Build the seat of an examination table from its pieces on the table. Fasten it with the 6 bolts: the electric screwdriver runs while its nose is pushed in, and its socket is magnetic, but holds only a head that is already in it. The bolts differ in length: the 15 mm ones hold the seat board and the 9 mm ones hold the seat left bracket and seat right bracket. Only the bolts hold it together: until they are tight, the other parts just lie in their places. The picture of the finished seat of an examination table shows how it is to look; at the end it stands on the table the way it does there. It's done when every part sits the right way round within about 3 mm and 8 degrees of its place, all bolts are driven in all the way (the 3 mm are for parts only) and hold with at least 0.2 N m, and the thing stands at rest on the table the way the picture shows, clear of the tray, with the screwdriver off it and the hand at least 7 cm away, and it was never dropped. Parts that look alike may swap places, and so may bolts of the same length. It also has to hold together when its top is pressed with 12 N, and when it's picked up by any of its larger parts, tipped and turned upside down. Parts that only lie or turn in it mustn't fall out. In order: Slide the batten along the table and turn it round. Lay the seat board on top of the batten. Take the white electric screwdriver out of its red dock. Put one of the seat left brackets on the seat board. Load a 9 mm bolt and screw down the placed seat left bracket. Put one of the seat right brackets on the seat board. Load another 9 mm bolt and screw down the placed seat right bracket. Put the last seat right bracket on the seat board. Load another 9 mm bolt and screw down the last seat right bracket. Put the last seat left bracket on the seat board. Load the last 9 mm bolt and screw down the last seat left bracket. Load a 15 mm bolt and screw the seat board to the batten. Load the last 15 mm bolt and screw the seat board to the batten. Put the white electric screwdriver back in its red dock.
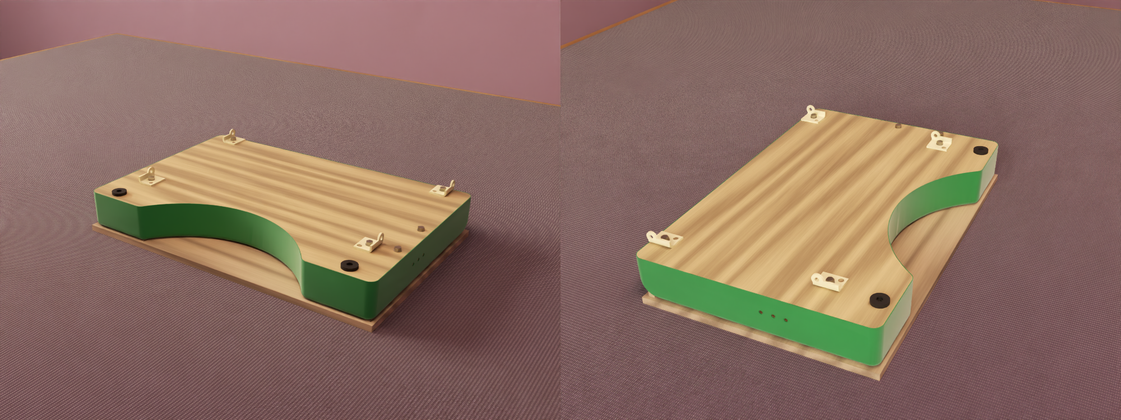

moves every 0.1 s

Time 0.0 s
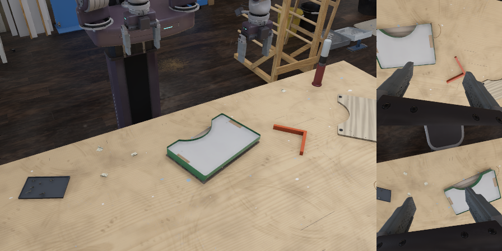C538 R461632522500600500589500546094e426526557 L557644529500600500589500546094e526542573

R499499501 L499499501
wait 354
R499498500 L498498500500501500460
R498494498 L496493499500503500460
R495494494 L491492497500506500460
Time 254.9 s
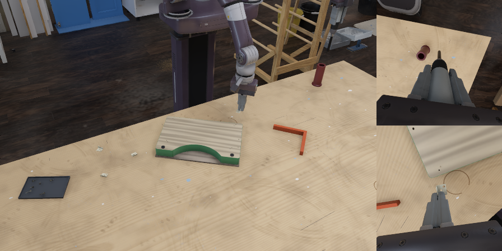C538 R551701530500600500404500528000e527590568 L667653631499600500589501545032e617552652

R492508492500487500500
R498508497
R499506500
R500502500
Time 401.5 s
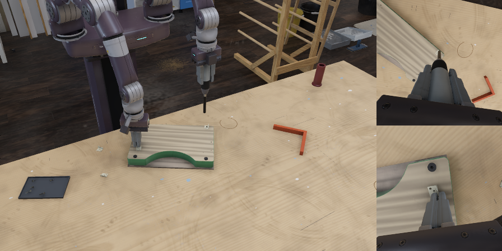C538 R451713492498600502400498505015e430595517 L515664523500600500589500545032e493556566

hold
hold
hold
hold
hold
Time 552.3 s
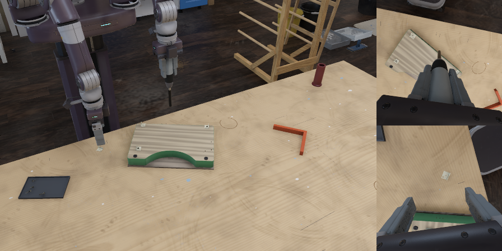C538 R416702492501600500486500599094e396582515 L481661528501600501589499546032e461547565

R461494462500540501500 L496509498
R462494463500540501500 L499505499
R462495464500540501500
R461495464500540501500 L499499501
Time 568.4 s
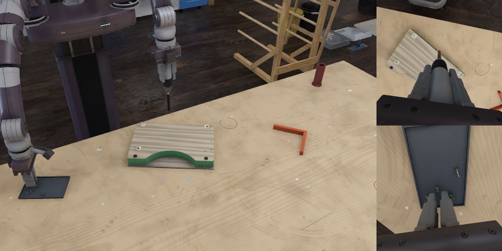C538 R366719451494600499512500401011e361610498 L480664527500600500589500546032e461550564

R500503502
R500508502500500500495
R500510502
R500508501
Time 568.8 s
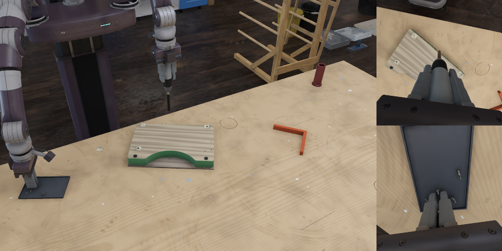C538 R366722451494600499512500401008e361614498 L480664527500600500589500546032e461550564

R500504501
R500501501500500500492
R500501501500500500500
hold
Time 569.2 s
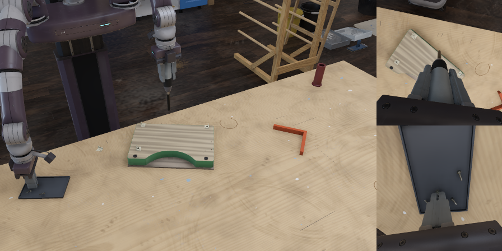C538 R366723451494600499512500401002e361615499 L480664527500600500589500546032e461550564

hold
hold
hold
hold
hold
hold
hold
hold
hold
hold
hold
hold
R499501502
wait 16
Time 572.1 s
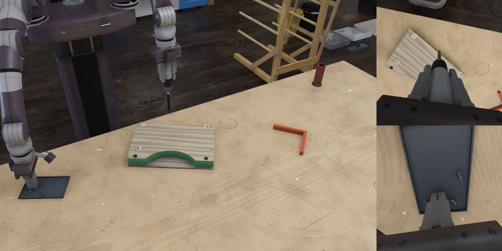C538 R366723451495600499512500401002e361615499 L480664527500600500589500546032e461550564

hold
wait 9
R500494502 L494499499498500502500
R500483503 L486500496495500505500
R505471507500499498500 L477501495491500509500
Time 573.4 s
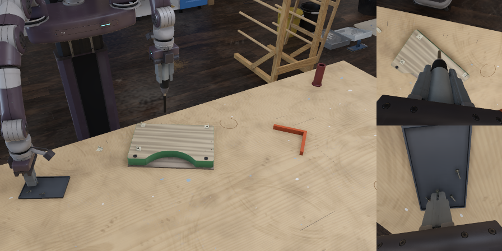C538 R366719451495600499512500401002e361611498 L476664526495600495589506546032e461550564

R512465515502498496500 L469502494488500512500
R523470523503498492500 L466500494486500513500
R533483529504497488500 L465500494485500514500
R538491533504495486500 L465500492485500514500
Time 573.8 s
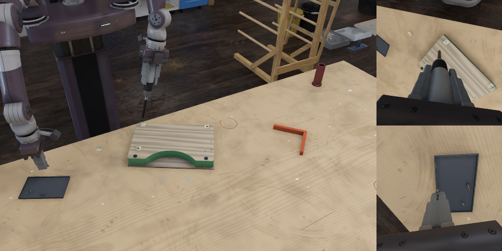C538 R378709461508600502517501401002e364595498 L461666523476594476585532542032e460550566

R539494535504495486500e510486502 L464499489486500513500
R538495535504496485500 L468500489487500512500e497513501
R539496535504496485500 L473503489488500512500
R541495535503495485500 L482505490490500510500
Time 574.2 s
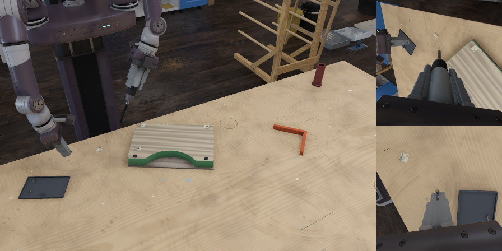C538 R394707476528596508523501403002e369590500 L448667517460583460577554535032e458555567

R541495536503495485500 L490505493492500506500
R541494536503496484500 L495503497495500504500
R540495537502496484500 L497501499497500503500
R537496533502496485500
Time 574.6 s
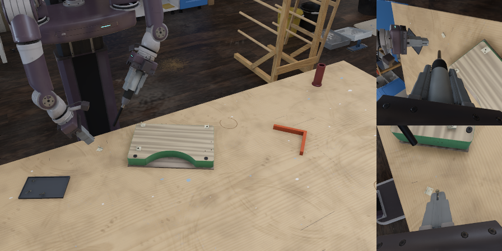C538 R412706491547588513529498404002e375589505 L446669516456578455574560531032e460560566

R533495528502496487500 L499499501
R527496521501497489500
R519498513500498492500
R512500508500499495500
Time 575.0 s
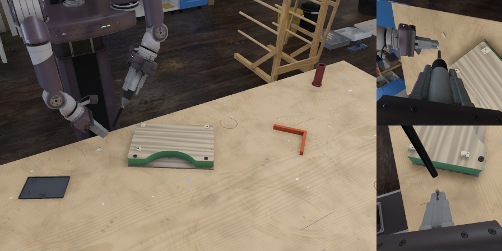C538 R422705498557580516533495406002e379592508 L446669516456578455574560531032e460560565

R507500505501500497500
R504499502500500498500
hold
hold
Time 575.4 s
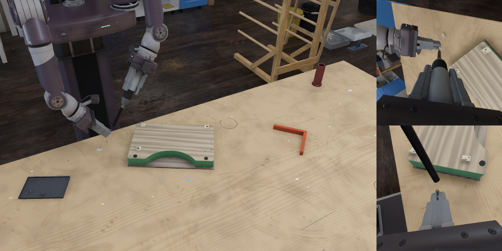C538 R424705499559579516533495406002e380593508 L446669516456578455574560531032e460560565

hold
R499499501
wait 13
R502496501
R506492501501500500500
R507491501
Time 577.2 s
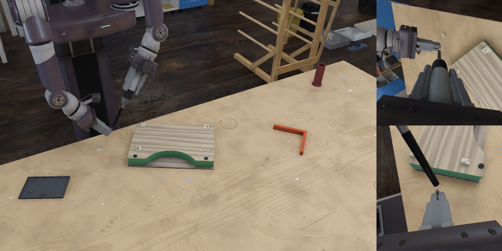C538 R426703498559579517533496406002e381592509 L446669516456578455574560531032e460560565

R506493501
R503494501
R502495501
hold
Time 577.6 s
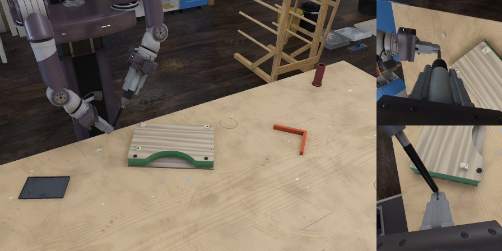C538 R427701498559579517533496406002e382590509 L446669516456578455574560531032e460560565

R501498502
R500497502
R500497502
R500498502
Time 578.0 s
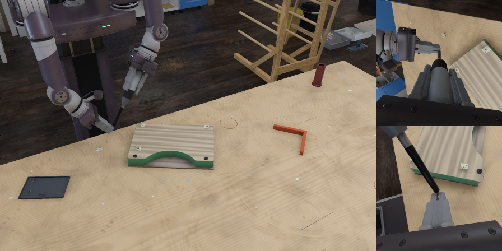C538 R427700499559579517533496406002e382589510 L446669516456578455574560531032e460560566

R500498503
R499498503498498499500
R499498502495496498500
R500498501492494497500
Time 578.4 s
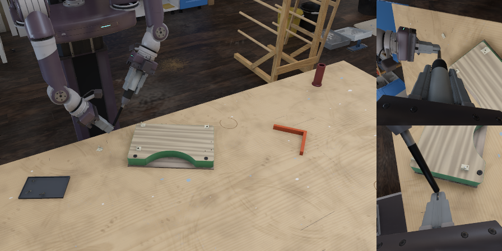C538 R427700499559579515536491407002e382589510 L446669516456578456574560531032e460560566

R501498500491492496500
R501497500491492496500 L499499500
R501497499492494497500
R501497499495496498500
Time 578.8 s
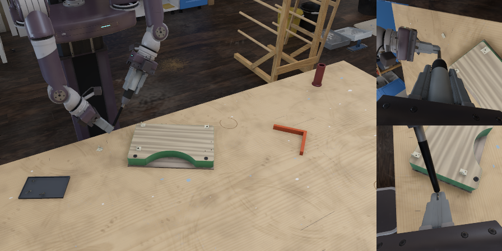C538 R428700498561579511544478413002e382589511 L446669516456578455574560531032e460560566

hold
R500497501499499499500 L499500500503493504500
L499501501508484509500
L499501501511480512500
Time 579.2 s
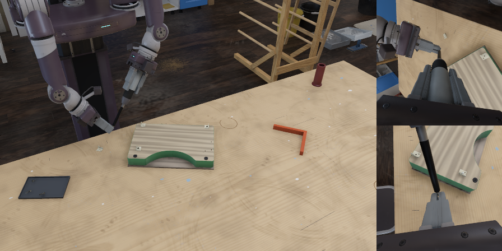C538 R428700498561579510545476414002e382589512 L446669516456577455563563546032e460560565

L499501500513478512500
L499501500513478512500
L499501500512478513500
L499500500512478512500
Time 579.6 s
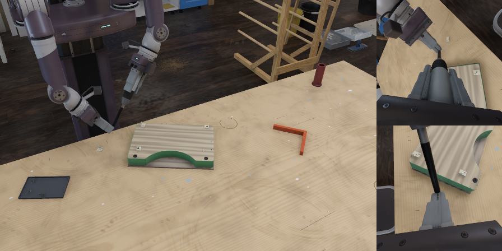C538 R428700498561579510545476414001e382589512 L446669516456578455531560574032e461560564

L499500500512478512500
L499500500512478512500
L500500501512478512500
L500499501512478512500
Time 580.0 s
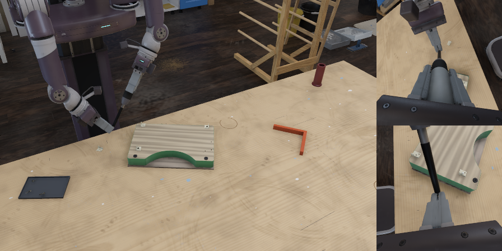C538 R428700498561578510545476414001e382589512 L446669516456578456495547588032e461559563

L499499501512478512500
L499499501509484508500
L499499500
hold
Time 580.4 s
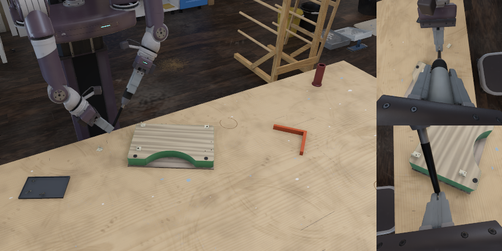C538 R428700498561578510545476414002e382589512 L446669516456579456475536590032e461559562

hold
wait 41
R500499501500500499514
R500499501500500499510
R499499501500500500500
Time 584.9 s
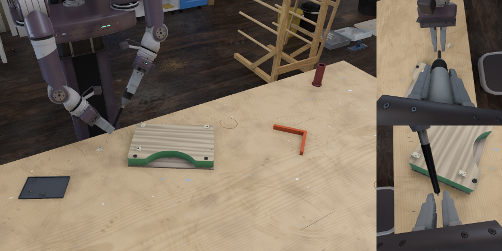C538 R428700498562578510545476414016e381589512 L446670516457579456475536590032e461559562

hold
L501495503
L506487508
R500499501500500500506 L509484510499503498500
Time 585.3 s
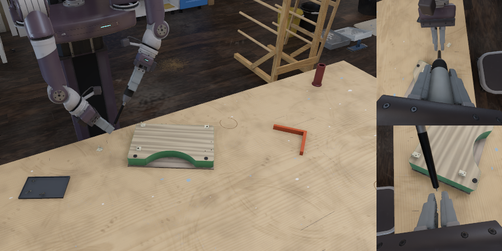C538 R428700498562578511545476414012e381589512 L448667517457579456475536590032e461557564

L507490507499509491500
R496498499501502501500 L505497504500515485500
R486496494504505504500 L503500502500519483500
R486496490507509508488 L502500502500521483500
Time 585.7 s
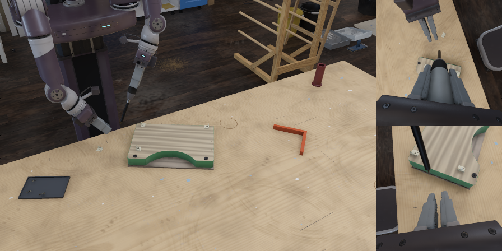C538 R425699496559580511541482411007e380588511 L450666519465587465505539592032e459552565

R501500490510513512500 L502500503501522483500
R520506493512515515500 L503501503502523483500
R535511496512516516500 L504501503503523484500
R542512497510517515500 L504501503503523485500
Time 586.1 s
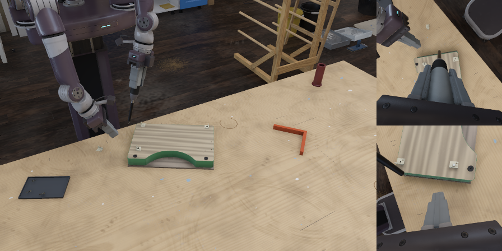C538 R435703493543589514522505402000e389588511 L452667520479595478545529584032e454550563

R541512497508517514500 L503500503504525486500
R534510498507514512500 L502500503505526486500
R523507498504510508500 L502500503506525487500
R515504499502507505500 L502500502507524488500
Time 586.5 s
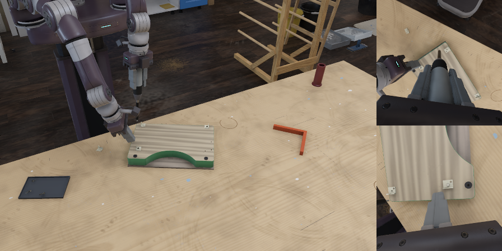C538 R448707491531594516502516401000e400598515 L453667521492599492578511562032e449549560

R509501500501505503500 L502501502507522490500
R504499501 L502504503505517493500
R501499501500501500500 L501508502
L500510502501502499500
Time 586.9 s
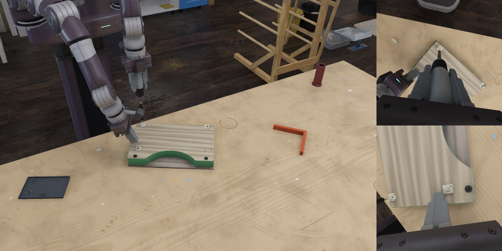C538 R450707491530594516498517401000e402600516 L454671521500600499589501546032e446552557

L500507501
L499504501
hold
hold
hold
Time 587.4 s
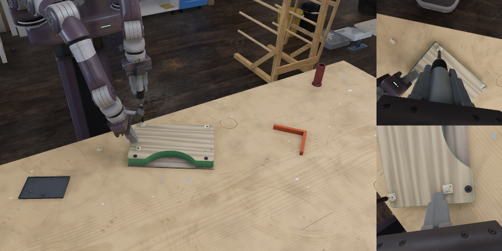C538 R450707491530594515498517401000e402600516 L454673521500600499589500546032e446554555

hold
hold
hold
hold
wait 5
